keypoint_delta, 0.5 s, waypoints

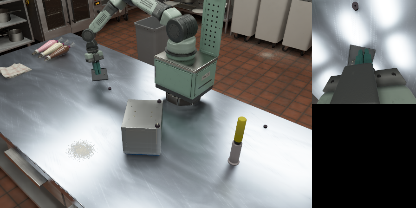R -344 842 1557, 16 96 -22, -82 0 -57, 6. Camera 892, 0 57 82, 100 0 0

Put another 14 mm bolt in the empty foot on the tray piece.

R523445321501499505515499508
